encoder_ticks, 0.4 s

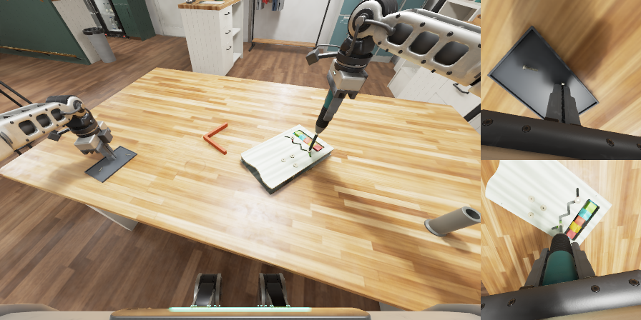R joints 92 42 -84 78 -91 98 -44, 528 -252 204, 1 0 -100, 98 -17 1, 34. L joints 71 49 -84 43 -92 75 93, 524 483 15, 0 0 -100, 99 16 0, 2. Torso joints 369. Base. Head 0 50. Camera 116 0 478, 64 0 -77, 0 -100 0
3093,2521,1097,2934,1016,3160,1550,34,2858,2605,1090,2540,997,2904,3108,2,369,0,0,2048,2048,2616

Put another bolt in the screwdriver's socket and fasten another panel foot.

3086,2520,1096,2924,1018,3156,1541,0,2857,2602,1089,2534,998,2905,3106,0,369,0,0,2048,2049,2615
